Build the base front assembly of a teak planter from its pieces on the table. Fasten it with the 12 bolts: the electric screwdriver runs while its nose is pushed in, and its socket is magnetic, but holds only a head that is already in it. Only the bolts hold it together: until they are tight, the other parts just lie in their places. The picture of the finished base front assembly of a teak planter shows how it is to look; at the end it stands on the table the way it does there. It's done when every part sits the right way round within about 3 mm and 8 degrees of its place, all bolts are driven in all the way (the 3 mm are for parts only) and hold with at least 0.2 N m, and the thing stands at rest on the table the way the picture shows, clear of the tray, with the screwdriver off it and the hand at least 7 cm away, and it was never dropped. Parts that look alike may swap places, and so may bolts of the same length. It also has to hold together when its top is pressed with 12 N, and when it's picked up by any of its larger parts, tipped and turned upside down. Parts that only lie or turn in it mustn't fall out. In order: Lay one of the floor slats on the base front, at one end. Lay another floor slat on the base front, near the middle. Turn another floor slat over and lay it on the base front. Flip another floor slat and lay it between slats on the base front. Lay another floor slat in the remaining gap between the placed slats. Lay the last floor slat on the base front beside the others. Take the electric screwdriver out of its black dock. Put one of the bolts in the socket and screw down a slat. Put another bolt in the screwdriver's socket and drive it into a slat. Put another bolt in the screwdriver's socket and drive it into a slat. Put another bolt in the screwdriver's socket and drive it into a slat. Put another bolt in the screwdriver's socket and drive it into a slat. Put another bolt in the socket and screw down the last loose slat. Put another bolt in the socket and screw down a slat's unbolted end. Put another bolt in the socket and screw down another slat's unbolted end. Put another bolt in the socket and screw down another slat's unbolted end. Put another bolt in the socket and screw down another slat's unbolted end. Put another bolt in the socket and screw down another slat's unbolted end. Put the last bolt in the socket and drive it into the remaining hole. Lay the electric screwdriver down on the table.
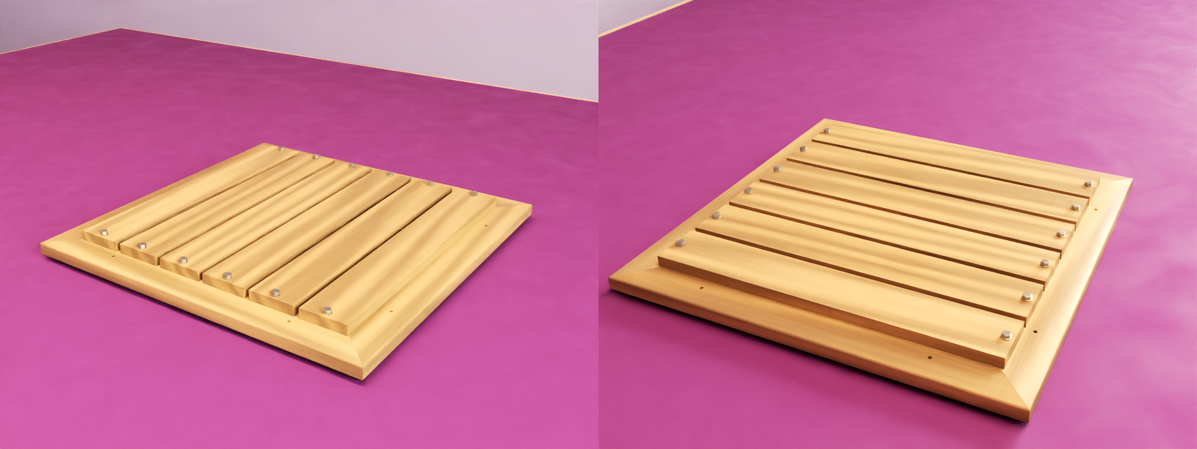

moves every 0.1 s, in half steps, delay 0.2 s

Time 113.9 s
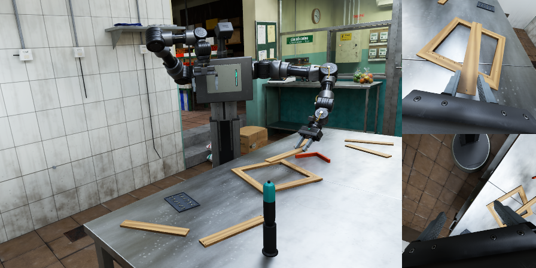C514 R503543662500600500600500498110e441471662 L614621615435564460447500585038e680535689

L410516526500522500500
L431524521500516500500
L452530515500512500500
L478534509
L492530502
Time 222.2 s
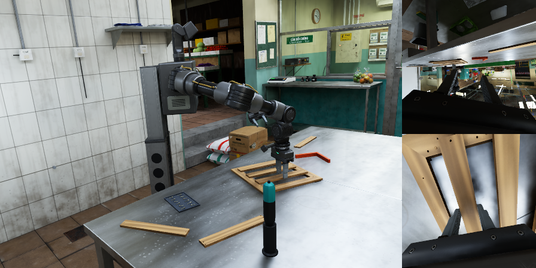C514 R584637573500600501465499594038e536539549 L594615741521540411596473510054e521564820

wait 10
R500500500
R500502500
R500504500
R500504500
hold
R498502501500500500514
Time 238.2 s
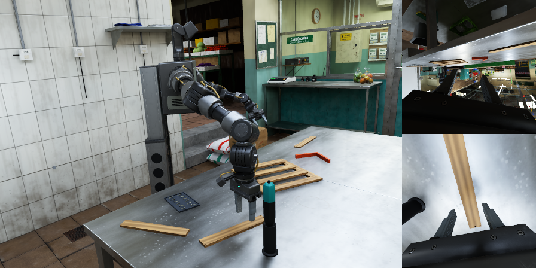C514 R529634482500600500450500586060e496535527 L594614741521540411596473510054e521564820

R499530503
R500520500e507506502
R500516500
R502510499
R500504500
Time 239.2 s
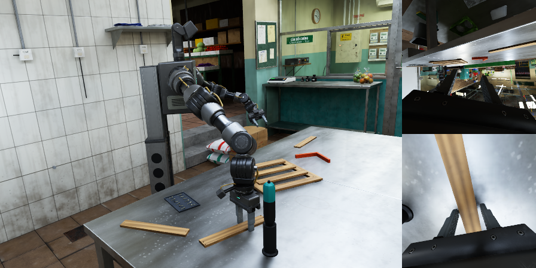C514 R529643483501600499450501586051e498539528 L594614741521540411596473510054e521564820

hold
hold
hold
R500500500500500500460
R500500500500500500460
R500500500500500500460
R500500500500500500460
R500500500500500500490
R500500500500500500490
R500500500500500500490
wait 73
R500494500
R500478500 L499498496499500498500
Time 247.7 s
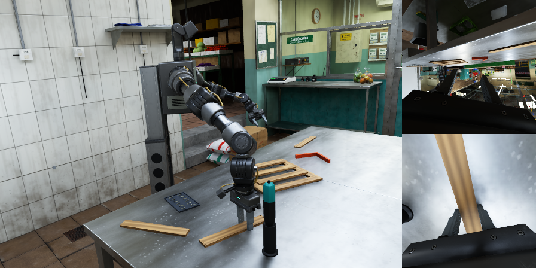C514 R529643483501600499450501586038e498539528 L594614741521540411596473510054e521564820

R501460502 L498498492499500496500
R500442508503500501500 L497496490500500494500
R505438522505500503500 L496496489501500491500
R513446548510500505500 L495494483501500489500
R523462575516500510500 L495494478500500487500
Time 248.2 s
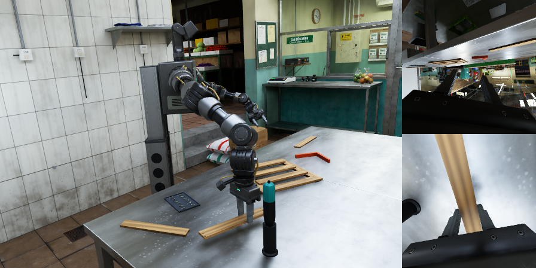C514 R529632484500600500450500586038e494532526 L594614739522539411595469510054e520565820

R531476595521500512500 L494494475502500485500
R536482608523502514500 L493494471501500483500
R535486613523500514500 L492492467500500481500
R532484611525500513500 L491488465502500480500
R532484611524500511500e541492510 L490488461502500479500
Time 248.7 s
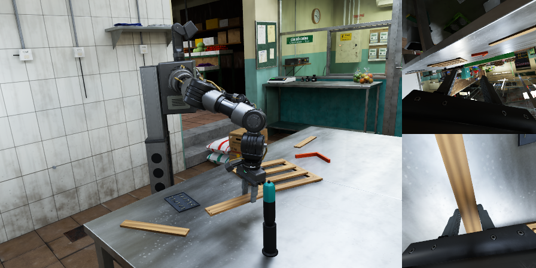C514 R537625508491598516451481585038e497530527 L592612732527537411590457510054e518567820

R534482611525502513500 L490488459501500477500
R535482613523500514500e549484516 L490488459501500477500
R535484615523500514500 L490490459503500476500
R535482613523500514500e550486520 L490488459503500476500
R535480613525502513500 L490486459501500477500e497510490
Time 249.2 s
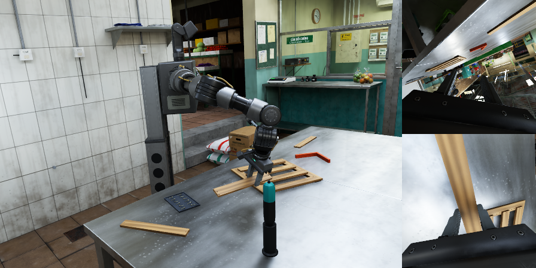C514 R545621536480591535454460579038e508528530 L590610721534532412579439508054e516572819

R537480612525502513500 L487488458501500477500
R537480614524500511500 L490484459501500477500
R536486610523500512500 L487492458501500477500
R537482612523500514500 L491486457503500476500
R536482610525500513500 L489488457503500476500
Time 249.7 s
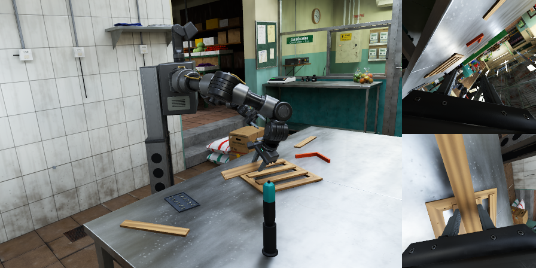C514 R554616564471580553460440569038e521527537 L587606711540526412565424507054e515576816

R535482606524502511500e549514537 L490488459501500477503
R535480606523502512500 L488488460501502477500e498522480
R535480606523500512500 L488488460501500477500
R533482607523500514500 L488490460502500479496
R536476608525502513500e546520547 L490484459503500476500
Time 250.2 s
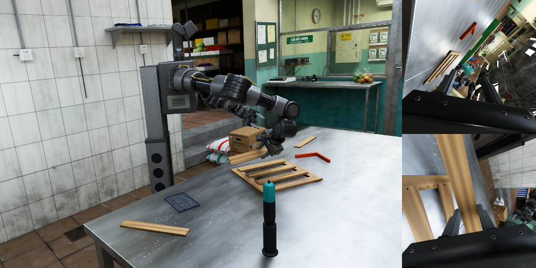C514 R563611592463564567468423555038e534532546 L584603700544519412547412505057e515582811

R536480608523502512500 L488488460503500476500
R536480608523500512500 L485486459501500477500
R537480608523500512500 L487486458501500477500
R537478606523502512500 L490486461501500477500
R537478608523502512500 L490488461502502479500
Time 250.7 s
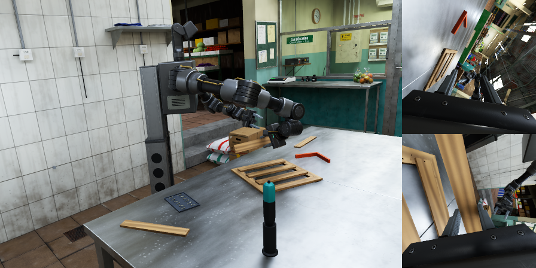C514 R572606619457544578478410539038e547538561 L581600689547511413528404503053e515588804

R537478606523502512500e538532570 L488488462502502479503
R537478606523500512500 L489488466502500480500
R537478606523500512500 L489490470501500483500
R537478608523502514500 L492490475502500485500
R537478606523502512500 L494494479500500487503
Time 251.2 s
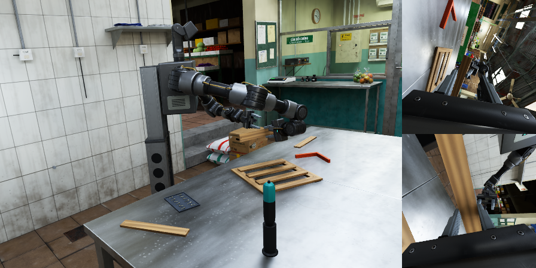C514 R582600647453523585488403520038e557545581 L579597680548504412510401501053e516593797

R536480602523502512500 L494494481501500489497
R533480592520502511500 L495496485501500491500
R526486570515502508500 L496496489500500494500
R516492545510502505500 L498498492501500496500
R508498519 L496498495
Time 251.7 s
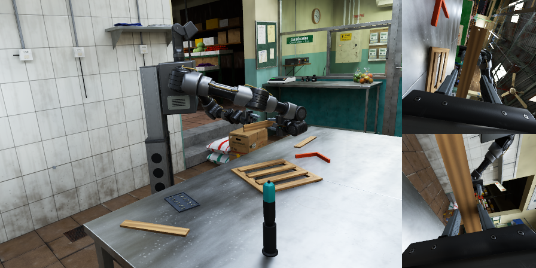C514 R590595671452503588498400502038e562551605 L578595676548500412501400500052e516596793

R504498505503500501500
hold
R500500500 L500500500
hold
hold
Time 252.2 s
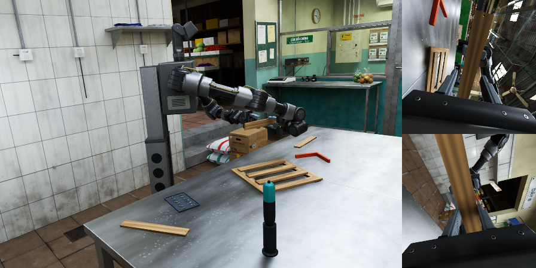C514 R591594674452500588500400500038e562553608 L577595675548500412500400500052e516596793

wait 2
R499500496 L499500498 B500500495
R498500488500504500500 L498500488500502500500 B500500485
R497500470500508500500 L498500473500506500500 B500500473
R494500454500510500500 L495498458500510500500 B500500461
R492500446500510500500 L494498452500510500500 B500500451
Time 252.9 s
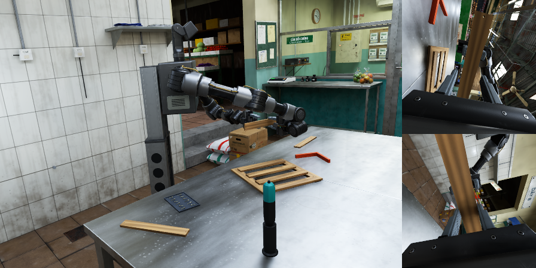C514 R591594669456500590499400500038e558553600 L577595671545500411500400500052e521596788

R488500449500508500500 L490500455500510500500 B500500442
R486498456500508500500 L489500464500510500500 B500500434
R487498464500508500500 L489498470500508500500 B500500429
R487498471500508500500e473510460 L487498473500508500500 B500500423
R487500477 L487500477 B500500422
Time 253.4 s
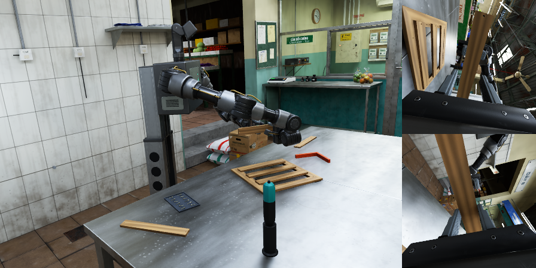C514 R581594630484500599500400500038e530554567 L568595636517500401500400500052e546597763

R488498483500504500500 L491500486500504500500 B500500420
R493498492e485506486 L494500494 B500500421
L498498501 B500500424
R504500505500498500500 L502498506 B500500429
R510498512500496500500 L509498510500496500500 B500500436
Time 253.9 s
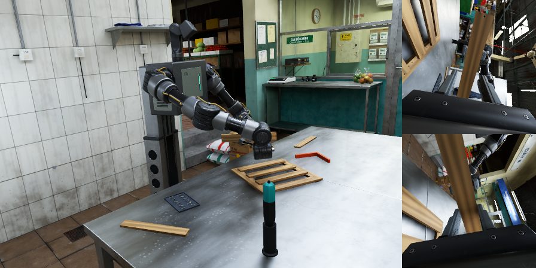C514 R557594593517501599500400501038e488556547 L547595602484500401500400500052e565598731

R519498519500494500500 L515500516 B500500442
R524500522500494500500 L520500519500494500500 B500500453
R529500525500494500500 L528500523500492500500e508494527 B500500462
R534500527500492500500 L529500525500490500500 B500500473
R537498531500490500500 L532500528500490500500 B500500485
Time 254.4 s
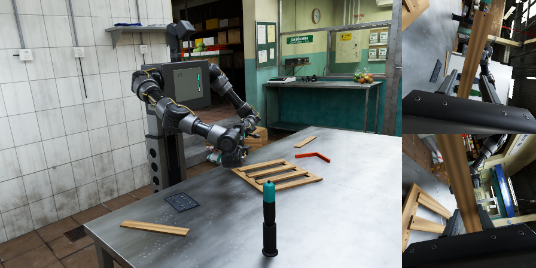C514 R539594576533500594499400501038e468554547 L531595587467500406500400500052e574597713

R540498534500490500500 L537500531500490500500
R539500532500490500500 L534500529500490500500
R529500525501492502500 L525500521500492500500
R517500514 L514500512
R505500503500500500500
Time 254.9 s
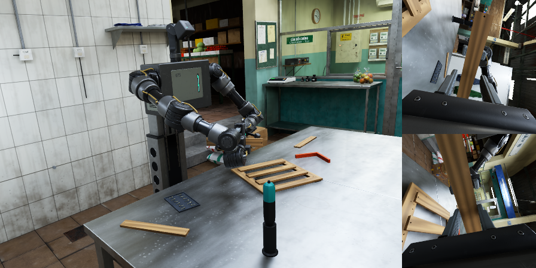C514 R544594581529500596499400500038e477553554 L535595591471500404500400500052e576596718

hold
hold
hold
hold
hold
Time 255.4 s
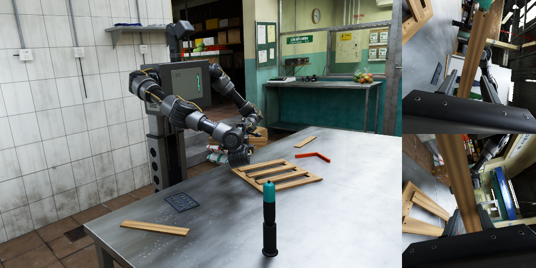C514 R545595582528500596500400500038e478553555 L537595592472500404500400500052e576596719

hold
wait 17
L499500498500500500503
L496498487
L492498473
L489496466498498501495
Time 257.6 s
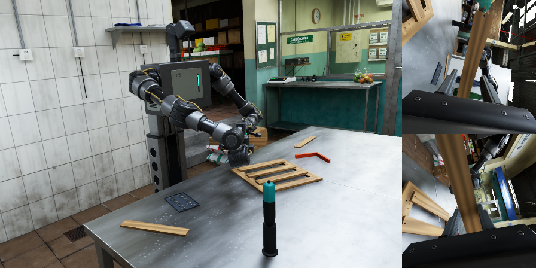C514 R545594582528500596500400500038e478553555 L537595592472500404500400500052e576596718

L492498467
L492498475
L494498481
hold
L499500496
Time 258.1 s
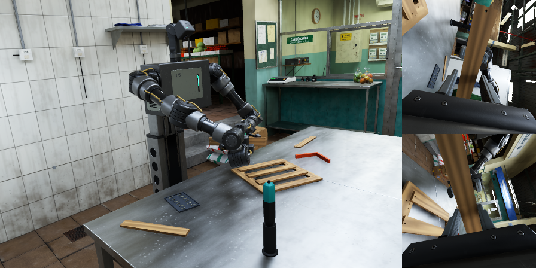C514 R545595582528500596500400500038e478553555 L534595585473499404501400501050e573598711

hold
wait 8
L500500500499500498494
hold
L500500500500500500494
hold
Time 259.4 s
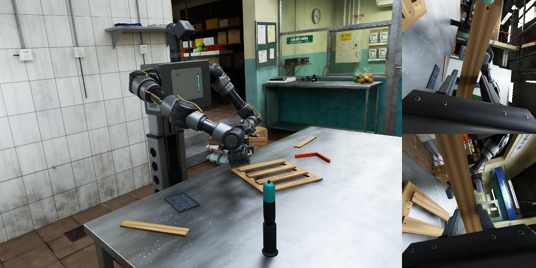C514 R545595582528500596500400500038e478553555 L534595584473499404500400501044e573598711

L498500501500500500494
hold
hold
hold
L500498500500500500494
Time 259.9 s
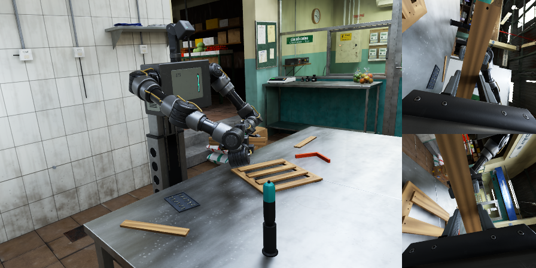C514 R545594582528500596500400500038e478553555 L534595584473499404500400501038e573598711

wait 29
R500500500500500500516
hold
hold
hold
hold
R499500498 L502500514
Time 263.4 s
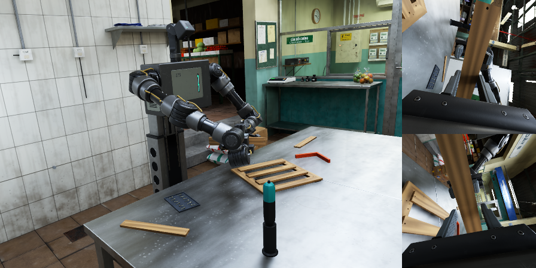C514 R545595582528500596500400500054e478553555 L534595584473499404500400501038e573598710

R498500494 L507500529
R496498489 L514504538500508492500
R493498485 L515510535500518481500
R494500479 L516516526502528472500
R494500473 L517518514502534466500
R491500471 L515518508503536463500
